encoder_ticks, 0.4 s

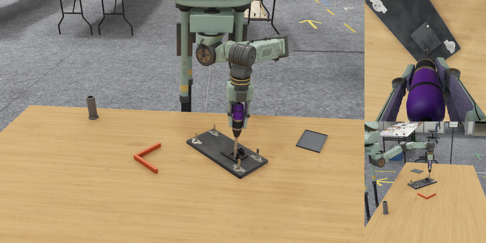R joints -57 106 81 86 -105 -100 -38, 761 112 187, -1 1 -100, -10 100 1, 36. Torso joints 604. Base. Camera 1822 23 788, -86 -9 -50, -10 100 -1
1404,3250,2971,3031,854,910,1618,36,604,0,0,2048

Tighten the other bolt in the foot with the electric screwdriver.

1400,3245,2973,3037,858,913,1616,20,604,0,0,2048
